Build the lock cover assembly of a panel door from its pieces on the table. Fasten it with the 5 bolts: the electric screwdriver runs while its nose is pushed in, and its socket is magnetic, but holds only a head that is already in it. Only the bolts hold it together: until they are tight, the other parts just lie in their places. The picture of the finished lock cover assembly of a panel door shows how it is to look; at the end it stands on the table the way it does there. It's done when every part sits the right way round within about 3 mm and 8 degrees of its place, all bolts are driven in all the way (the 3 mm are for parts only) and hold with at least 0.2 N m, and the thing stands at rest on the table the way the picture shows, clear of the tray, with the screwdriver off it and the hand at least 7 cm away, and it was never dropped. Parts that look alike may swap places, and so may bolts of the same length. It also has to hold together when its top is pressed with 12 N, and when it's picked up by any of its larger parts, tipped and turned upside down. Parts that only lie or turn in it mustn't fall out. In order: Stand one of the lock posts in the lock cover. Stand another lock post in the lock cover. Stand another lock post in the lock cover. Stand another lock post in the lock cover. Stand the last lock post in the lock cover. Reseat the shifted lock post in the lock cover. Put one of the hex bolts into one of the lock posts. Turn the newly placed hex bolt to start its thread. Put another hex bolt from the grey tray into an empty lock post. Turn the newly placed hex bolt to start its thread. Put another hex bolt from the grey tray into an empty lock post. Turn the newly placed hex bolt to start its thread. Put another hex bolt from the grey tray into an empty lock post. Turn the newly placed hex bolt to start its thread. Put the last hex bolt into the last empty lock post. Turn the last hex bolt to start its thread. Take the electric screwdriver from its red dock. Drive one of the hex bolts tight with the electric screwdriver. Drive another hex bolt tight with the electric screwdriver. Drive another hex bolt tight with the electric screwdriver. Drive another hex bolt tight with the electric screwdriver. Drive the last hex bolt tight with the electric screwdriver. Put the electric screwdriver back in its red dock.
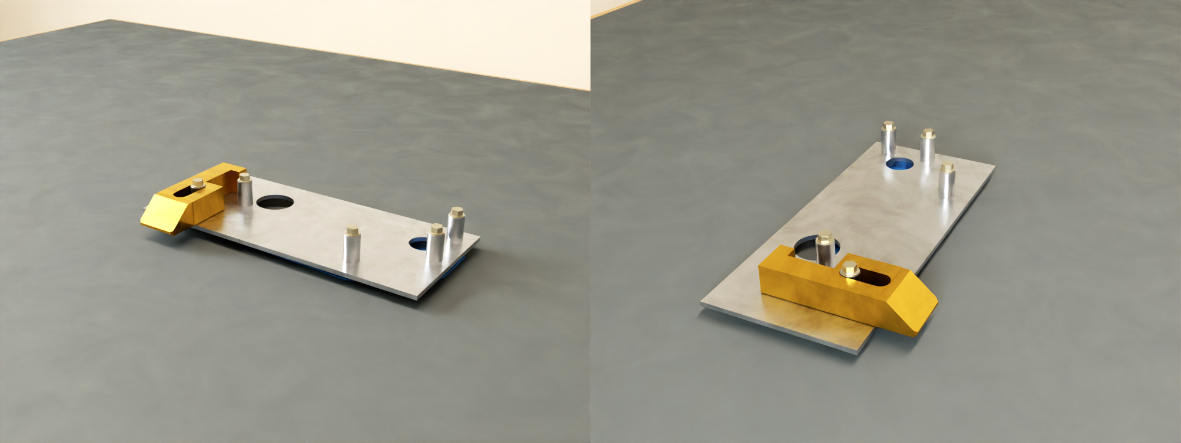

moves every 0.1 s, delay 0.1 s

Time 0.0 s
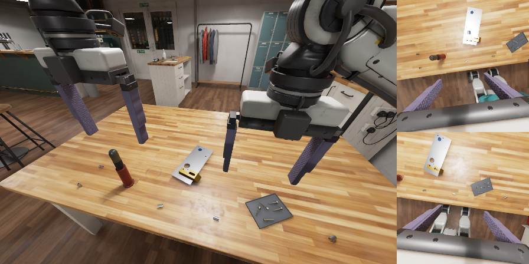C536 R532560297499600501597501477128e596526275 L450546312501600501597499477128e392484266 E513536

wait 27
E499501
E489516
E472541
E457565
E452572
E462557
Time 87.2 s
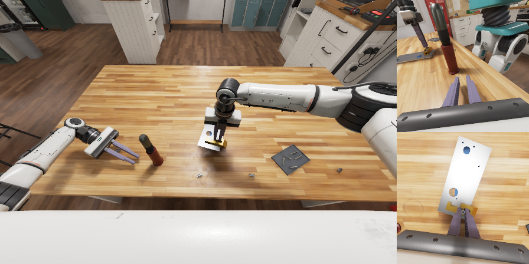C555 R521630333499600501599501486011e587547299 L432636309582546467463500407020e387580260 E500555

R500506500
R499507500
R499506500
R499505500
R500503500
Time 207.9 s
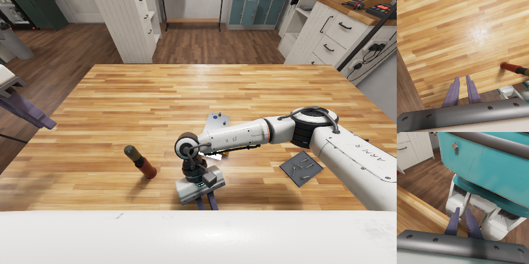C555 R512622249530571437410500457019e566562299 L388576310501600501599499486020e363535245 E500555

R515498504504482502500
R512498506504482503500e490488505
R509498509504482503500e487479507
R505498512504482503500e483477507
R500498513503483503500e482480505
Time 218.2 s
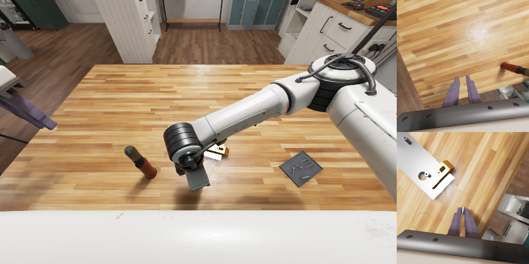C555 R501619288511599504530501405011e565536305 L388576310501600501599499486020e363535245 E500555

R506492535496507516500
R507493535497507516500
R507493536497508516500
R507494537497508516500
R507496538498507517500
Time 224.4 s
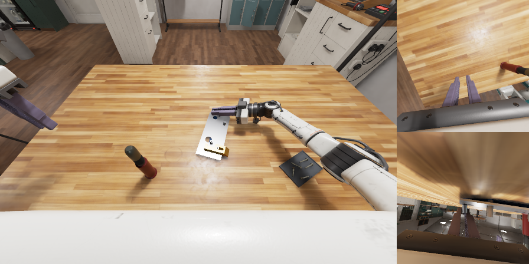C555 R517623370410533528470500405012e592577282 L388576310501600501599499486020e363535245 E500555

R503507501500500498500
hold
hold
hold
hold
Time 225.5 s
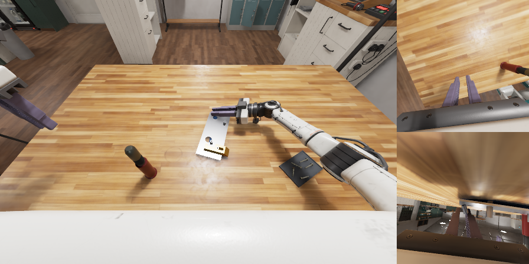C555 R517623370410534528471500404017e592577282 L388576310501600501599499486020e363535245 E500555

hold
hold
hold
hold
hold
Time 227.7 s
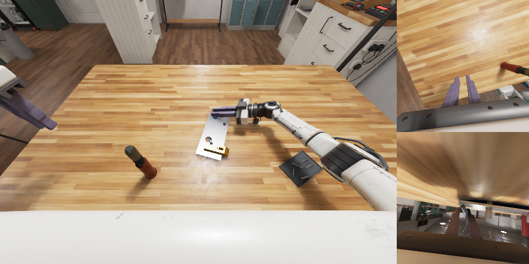C555 R517624369410534528471500404017e592577282 L388576310501600501599499486020e363535245 E500555

hold
hold
hold
hold
hold
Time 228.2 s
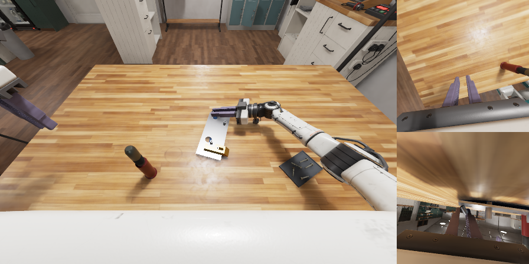C555 R517624369410534528471500404017e592577282 L388576310501600501599499486020e363535245 E500555

hold
hold
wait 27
R503505501500499499500
R502505501500498499500
R502505501500496499500
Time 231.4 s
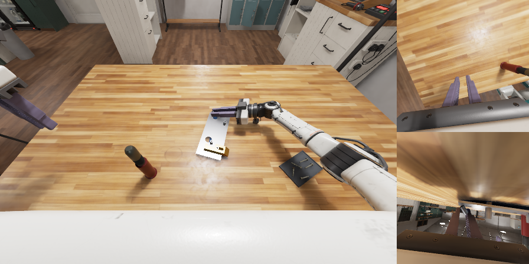C555 R517624369410534527471500404017e592577282 L388576310501600501599499486020e363535245 E500555

R502505501500495499500
R502505502500496498500
R502505501500496498500
R502505501500495499500
R503505501500495499500
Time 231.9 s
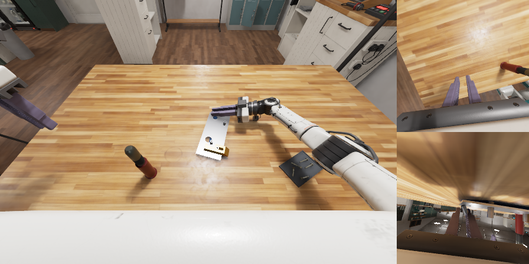C555 R517624369408534520479500402017e587574287 L388576310501600501599499486020e363535245 E500555

R503506501500495498500
R503506501500496498500
R502506500500496498500
R502505498500497498500e467486515
R502505497499498498500
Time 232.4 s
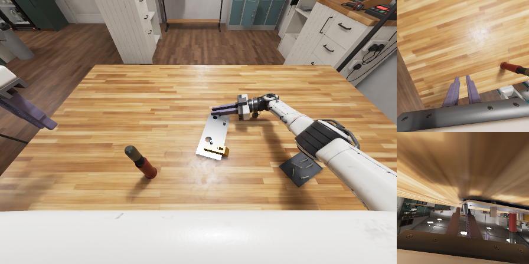C555 R517623370407534512488501401017e573569295 L388576310501600501599499486020e363535245 E500555

Re494499502
hold
R502504500500500499500
hold
hold
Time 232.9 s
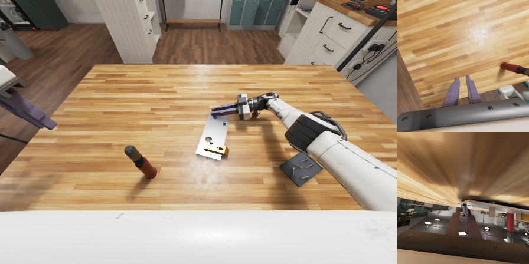C555 R517623369407534510489500401017e568566297 L388576310501600501599499486020e363535245 E500555

hold
Re507502498
hold
hold
hold
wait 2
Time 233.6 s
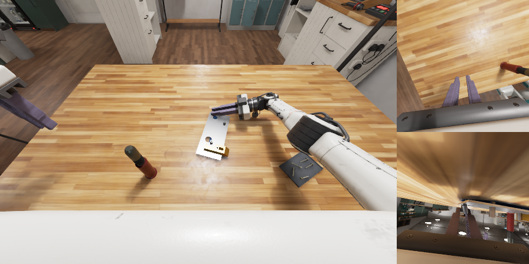C555 R517623369407534510489500401017e570567296 L388576310501600501599499486020e363535245 E500555

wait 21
R502504499
R502504499500499499500e496499501
R502503499
hold
hold
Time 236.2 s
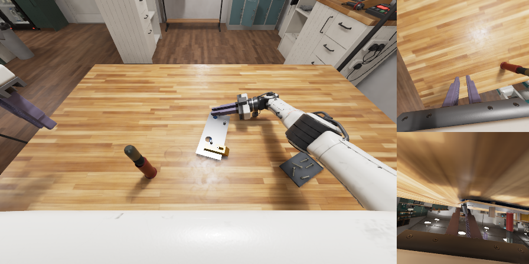C555 R517623369407534509490500400017e569566297 L388576310501600501599499486020e363535245 E500555

hold
hold
hold
hold
hold
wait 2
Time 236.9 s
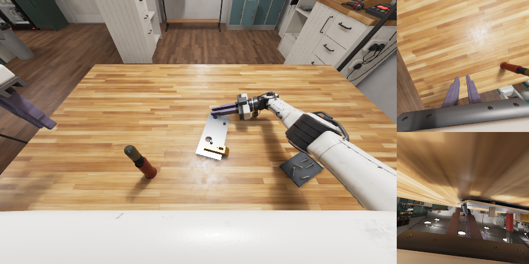C555 R517623369407534509490500400017e569566297 L388576310501600501599499486020e363535245 E500555

hold
hold
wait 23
Re504501498
R502504500e510502496
hold
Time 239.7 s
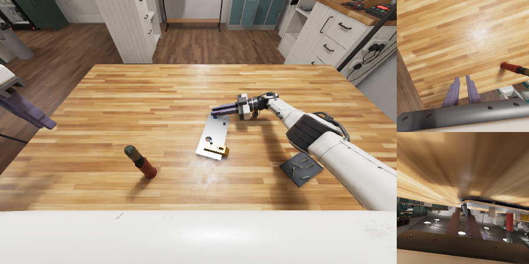C555 R517623369407534509490500400016e569566297 L388576310501600501599499486020e363535245 E500555

R502503501500501499500e509502497
hold
hold
R502503501499501499500
hold
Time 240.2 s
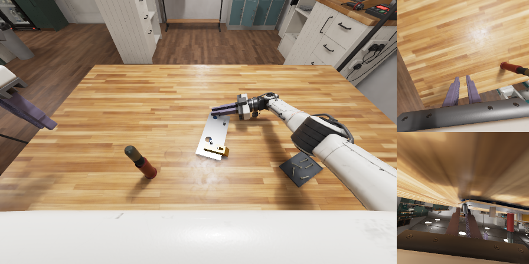C555 R517623369407534510489501401016e572567296 L388576310501600501599499486020e363535245 E500555

R502503501
R501503501500501499500
hold
hold
hold
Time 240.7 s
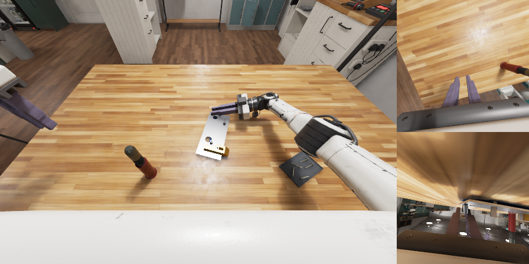C555 R517623370407535512488500401016e575568295 L388576310501600501599499486020e363535245 E500555

hold
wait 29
R502503500
hold
R502502500
R502501500
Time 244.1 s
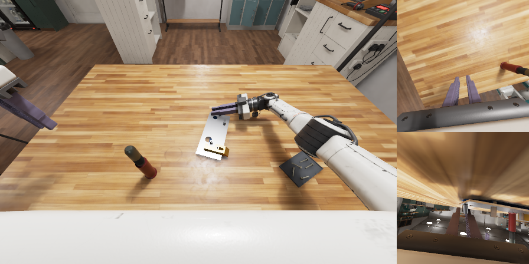C555 R517623370407535512488500401016e575568295 L388576310501600501599499486020e363535245 E500555

hold
R501500500
hold
R500499500
R500498499
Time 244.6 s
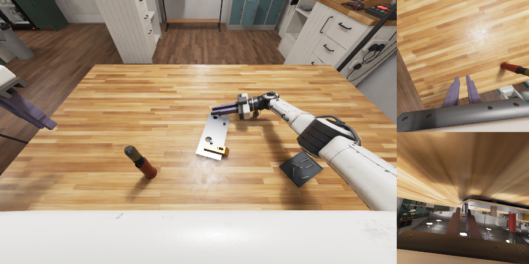C555 R517623370407535512488500401016e576568294 L388576310501600501599499486020e363535245 E500555

R500497499
R501496499
R500493499
R500491499
R500489500
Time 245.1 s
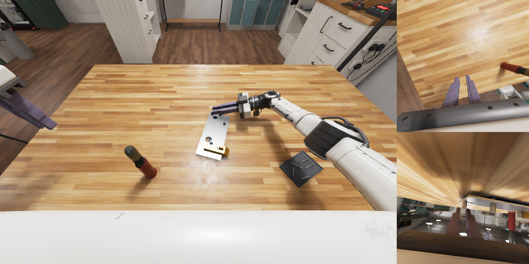C555 R517621369407535512488500401016e581568293 L388576310501600501599499486020e363535245 E500555

R500490500
R500492500
R501495500
hold
hold
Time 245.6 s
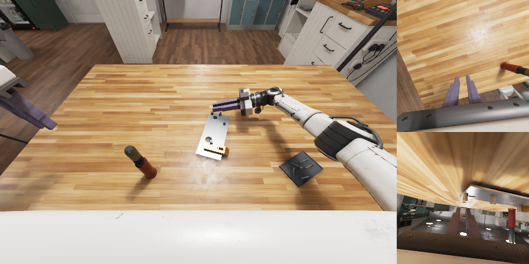C555 R517616369407536512488500401016e586567292 L388576310501600501599499486020e363535245 E500555

hold
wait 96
R500500500500500499504
R500501500500500497500
R500502500500500495500
R501502500499501491500
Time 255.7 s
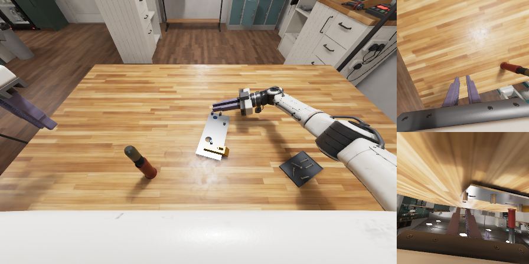C555 R517616369408537512488501401016e587566291 L388576310501600501599499486020e363535245 E500555

R501502500498501487500
R501503500498501484500
R500504500498502482500
R501504500497502482500
R501503499497501482500
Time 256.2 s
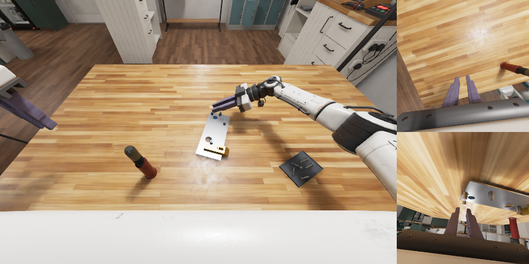C555 R518618369421560512485501401020e593558292 L388576310501600501599499486020e363535245 E500555

R501503499497501481500
R500503500497501482500
R500503500497501484500
R501503500497501486500
R501502500498501490500
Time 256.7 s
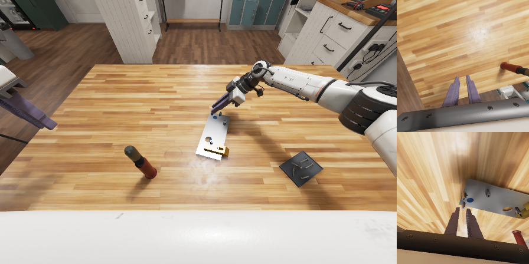C555 R518619369445583510483500401020e588546298 L388576310501600501599499486020e363535245 E500555

R501501500499501494500
hold
hold
hold
hold
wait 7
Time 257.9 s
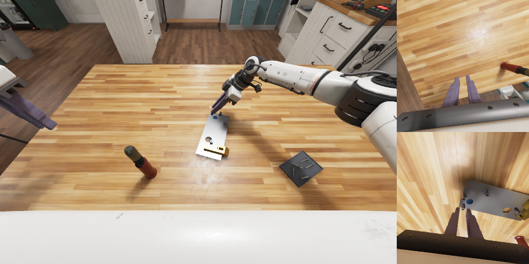C555 R518620369454588509482500402020e585543300 L388576310501600501599499486020e363535245 E500555

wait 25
R500501500
R500504500
R500507499
R500510499
R501512499
R500509500
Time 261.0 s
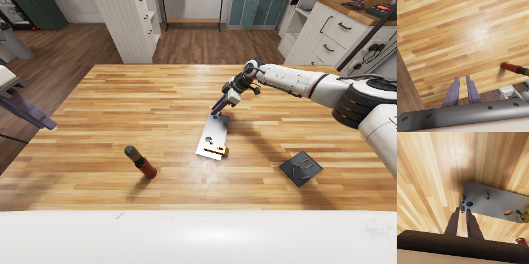C555 R518623369454588508482500402020e584545300 L388576310501600501599499486020e363535245 E500555

R500504500
hold
R500501500500499500480
hold
R500500500500500500500
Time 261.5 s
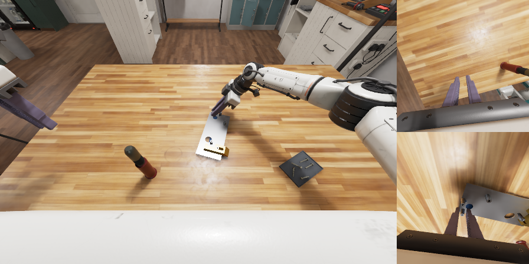C555 R518625369454588508483500401020e584546300 L388576310501600501599499486020e363535245 E500555

hold
hold
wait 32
R500498500
R500496500500501500500
R500495500500503500500
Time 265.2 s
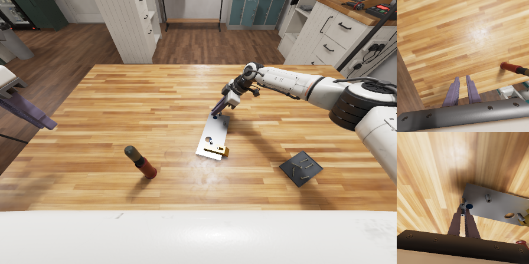C555 R518625369454588508483500401011e584546300 L388576310501600501599499486020e363535245 E500555

R501496500500505500500
R502497500500506500500
R501499499500506500500
R501501499500505500500
R501502500500503499500
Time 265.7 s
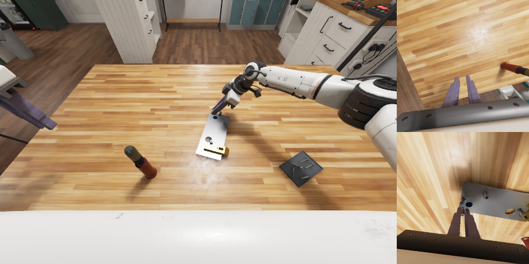C555 R519623369455588513474500404011e587544299 L388576310501600501599499486020e363535245 E500555

hold
hold
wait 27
R500501500
R500503500
R500504500
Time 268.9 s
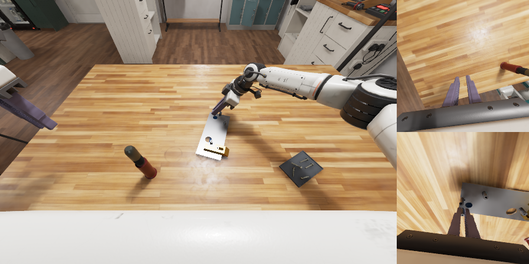C555 R519624369456589514471501404011e587544299 L388576310501600501599499486020e363535245 E500555

R499504500
R499503500
hold
R501501500500500500514
R501501500500500500509
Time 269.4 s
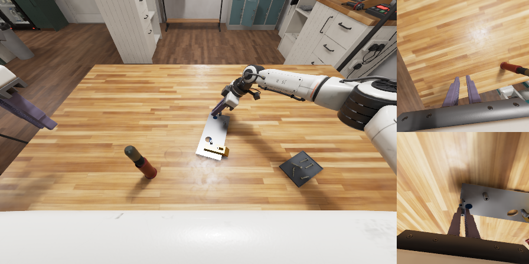C555 R519625369456589514471501404011e587545299 L388576310501600501599499486020e363535245 E500555

hold
hold
hold
R499499500
hold
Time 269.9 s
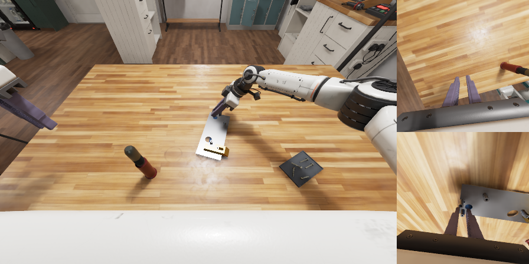C555 R519626369456589514471500404020e587545299 L388576310501600501599499486020e363535245 E500555

hold
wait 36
R500499500
R500497500
R501493500
R501489500
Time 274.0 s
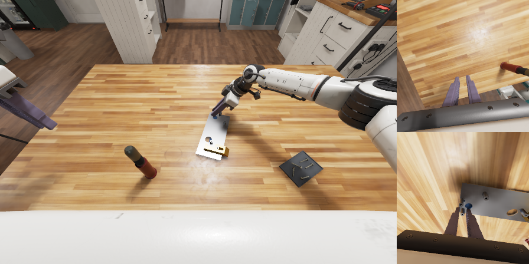C555 R519625369456589514471501404020e587545299 L388576310501600501599499486020e363535245 E500555

R501485500
R503483500500499500500e504488500
R508485500500497501500
R515492498500495501500
R519499498500494500500
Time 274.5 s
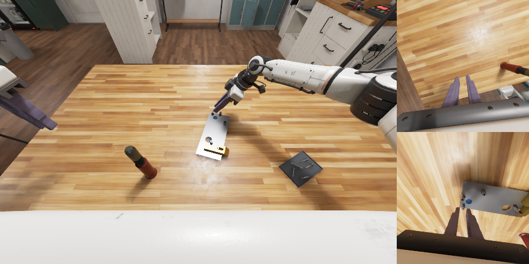C555 R522617369455588513474501403020e590540298 L388577310501600501599499486020e363535245 E500555

R518506499500494500500
R514509499500495500500
R507508499
R502504500
R500502501
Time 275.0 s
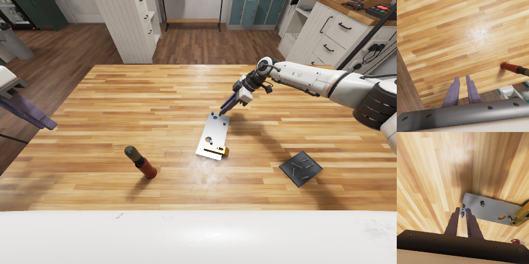C555 R529620368454588509482501402020e592543297 L388577310501600501599499486020e363535245 E500555

hold
hold
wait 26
R500503500
R500506500
R500509500
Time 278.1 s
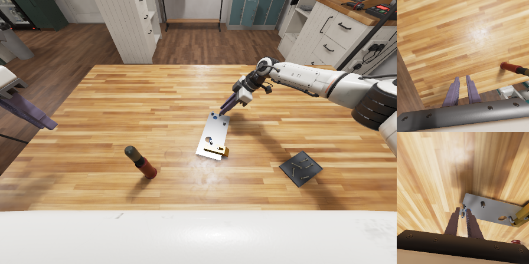C555 R529621368454589509482501402020e592543297 L388577310501600501599499486020e363535245 E500555

R500511500
R500509500
R500504500
R500502500
R500501500500499500480
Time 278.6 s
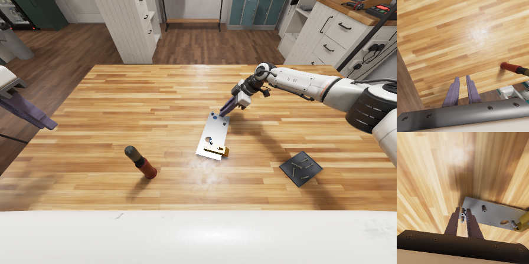C555 R529625368454589509482501402020e591546297 L388577310501600501599499486020e363535245 E500555

hold
hold
hold
hold
hold
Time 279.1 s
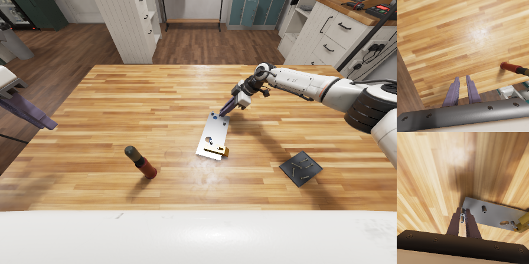C555 R529625368454589509483501401011e590546297 L388577310501600501599499486020e363535245 E500555

hold
hold
hold
hold
hold
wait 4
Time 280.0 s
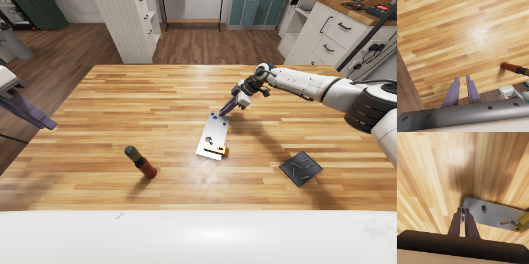C555 R529625368454589509483501401011e590546297 L388577310501600501599499486020e363535245 E500555

hold
hold
hold
hold
hold
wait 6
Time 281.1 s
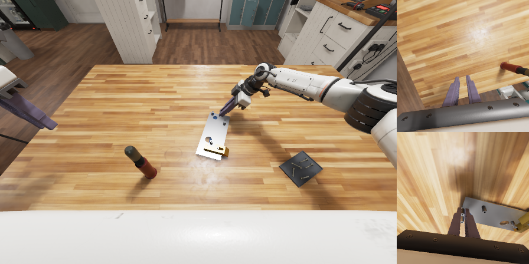C555 R529625368454589509483501401011e590546297 L388577310501600501599499486020e363535245 E500555

hold
hold
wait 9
R500499500500501500500
R500496500
R499494499500502500500
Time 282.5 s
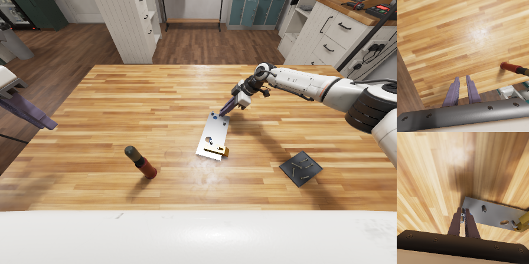C555 R529625368454589509482501402011e591546297 L388577310501600501599499486020e363535245 E500555

R498494498499504500500
R498496497500506500500
R497498497500507500500
R497500497500505501500
R499502498500503501500
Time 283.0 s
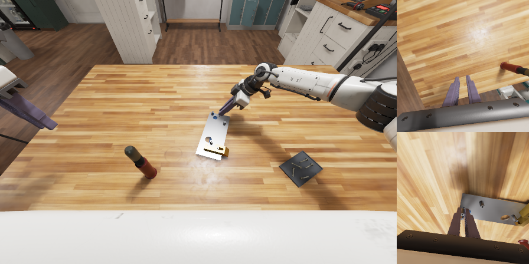C555 R527623367455589513473500404011e594543296 L388577310501600501599499486020e363535245 E500555

R500503499
hold
hold
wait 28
R500502500
R500503500
